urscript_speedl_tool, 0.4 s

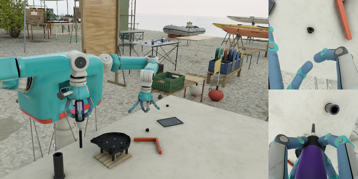R -193 388 812, 2 100 -1, -26 1 97, 28, tips 0 -22 120, 20 0 119, 0 19 119, -21 0 120. L 83 544 1229, -1 100 0, 38 1 -93, 8, tips 0 11 111, 92 0 112, 0 -11 111, -93 0 111. Base. Camera 675, 1 32 95, 100 -5 0

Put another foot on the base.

speedl(in_tool([0.000, 0.000, 0.000, 0.00, 0.00, 0.00]), a=5) # right
rq_move(229) # right
set_thumb([0.000, 0.000, 0.000]) # right
set_index([-0.002, 0.000, 0.000]) # right
set_middle([0.000, 0.000, 0.000]) # right
set_ring([0.000, 0.000, 0.000]) # right
speedl(in_tool([0.051, 0.051, 0.069, 0.02, -0.01, -0.57]), a=5) # left
rq_move(227) # left
set_thumb([0.000, 0.007, 0.000]) # left
set_index([0.000, 0.000, 0.000]) # left
set_middle([0.000, -0.008, -0.001]) # left
set_ring([0.000, 0.000, 0.000]) # left
set_base([0.000, 0.000, 0.000])
